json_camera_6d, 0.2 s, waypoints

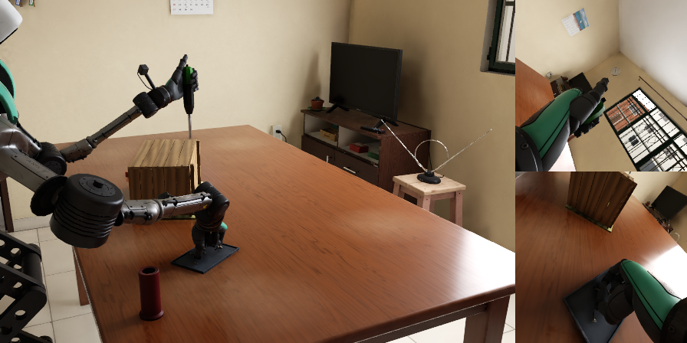R -145 208 1279, -18 94 30, 3 -30 95, 0, tips 17 40 106, 19 52 108, 7 45 63, -10 43 56, -22 42 51. L -173 -314 1686, 96 -29 5, 18 44 -88, 0, tips 68 -94 78, 21 -38 83, 5 -29 72, -11 -30 72, -29 -44 76. Base. Camera 582, 0 -95 -30
{"right": {"position": [-0.145, 0.208, 1.279], "rotation": [-0.984, -0.178, -0.023, 0.032, -0.301, 0.953], "gripper": 0.000, "thumb": [0.017, 0.040, 0.106], "index": [0.019, 0.052, 0.108], "middle": [0.007, 0.045, 0.063], "ring": [-0.010, 0.043, 0.056], "little": [-0.022, 0.042, 0.051]}, "left": {"position": [-0.173, -0.314, 1.686], "rotation": [-0.230, -0.854, -0.467, 0.176, 0.436, -0.883], "gripper": 0.000, "thumb": [0.068, -0.094, 0.078], "index": [0.021, -0.038, 0.083], "middle": [0.005, -0.029, 0.072], "ring": [-0.011, -0.030, 0.072], "little": [-0.029, -0.044, 0.076]}, "base": [0.000, 0.000, 0.000]}

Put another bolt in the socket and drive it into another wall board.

{"right": {"position": [-0.145, 0.209, 1.279], "rotation": [-0.984, -0.178, -0.023, 0.032, -0.301, 0.953], "gripper": 0.000, "thumb": [0.019, 0.044, 0.104], "index": [0.020, 0.048, 0.105], "middle": [0.007, 0.045, 0.063], "ring": [-0.010, 0.043, 0.055], "little": [-0.021, 0.041, 0.051]}, "left": {"position": [-0.173, -0.317, 1.684], "rotation": [-0.224, -0.855, -0.468, 0.175, 0.437, -0.882], "gripper": 0.000, "thumb": [0.064, -0.096, 0.080], "index": [0.021, -0.038, 0.081], "middle": [0.005, -0.031, 0.068], "ring": [-0.011, -0.031, 0.069], "little": [-0.029, -0.043, 0.075]}, "base": [0.000, 0.000, 0.000]}
